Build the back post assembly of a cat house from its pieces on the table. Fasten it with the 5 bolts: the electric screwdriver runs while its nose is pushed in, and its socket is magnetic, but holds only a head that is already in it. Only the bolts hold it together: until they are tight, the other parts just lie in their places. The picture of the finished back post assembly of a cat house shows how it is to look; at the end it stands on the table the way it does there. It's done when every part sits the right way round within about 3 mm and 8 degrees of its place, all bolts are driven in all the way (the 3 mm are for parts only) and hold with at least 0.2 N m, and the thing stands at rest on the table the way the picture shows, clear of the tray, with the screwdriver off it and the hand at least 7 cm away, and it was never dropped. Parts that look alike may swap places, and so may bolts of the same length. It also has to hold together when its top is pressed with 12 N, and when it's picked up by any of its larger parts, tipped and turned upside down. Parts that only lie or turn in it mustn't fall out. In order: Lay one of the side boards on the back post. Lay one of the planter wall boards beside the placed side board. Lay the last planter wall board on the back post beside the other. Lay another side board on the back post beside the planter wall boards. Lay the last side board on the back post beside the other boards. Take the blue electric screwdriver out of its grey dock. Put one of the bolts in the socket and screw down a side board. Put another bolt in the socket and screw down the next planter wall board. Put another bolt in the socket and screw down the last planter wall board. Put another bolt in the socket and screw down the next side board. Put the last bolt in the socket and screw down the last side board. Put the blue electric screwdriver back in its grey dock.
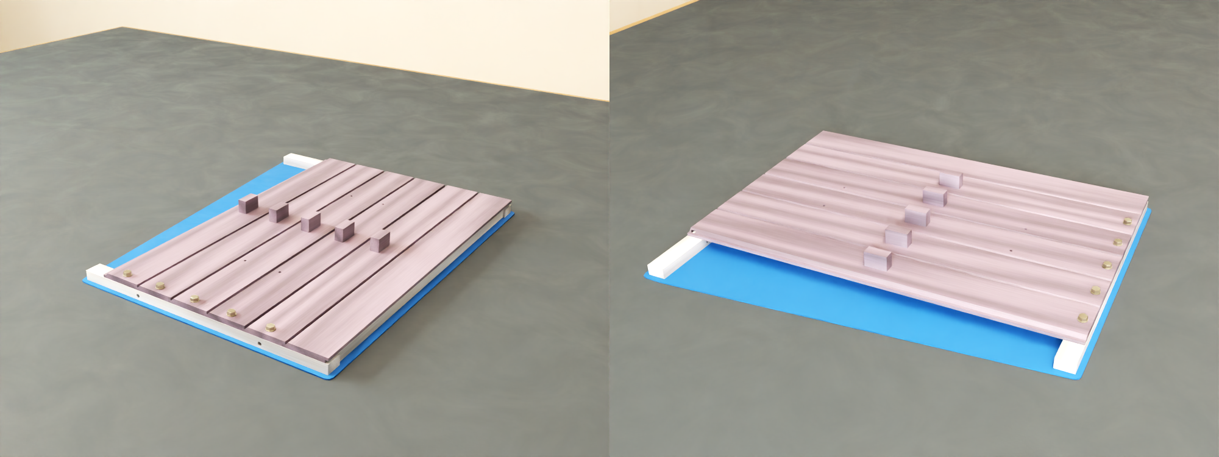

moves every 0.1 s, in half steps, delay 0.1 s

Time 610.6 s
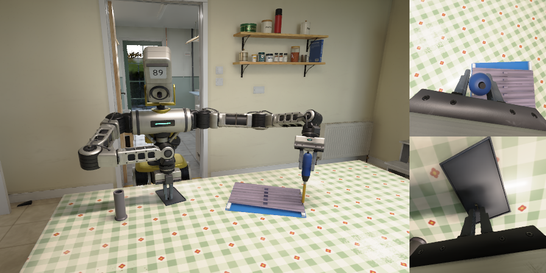C515 R460637498500600500595500530011e390581477 L600597479478586454410500543033e571564563

L497500503
L497500506
L497500506
L499502504
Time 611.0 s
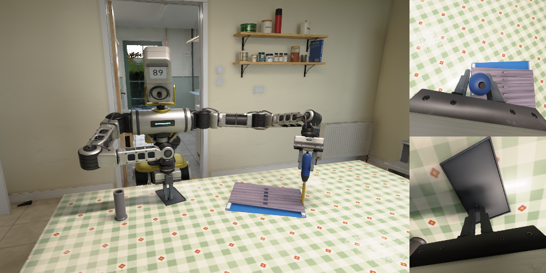C515 R460637498500600500595500530011e390581477 L600597480478586454410500543033e572564564

L500502500
L501500499
hold
hold
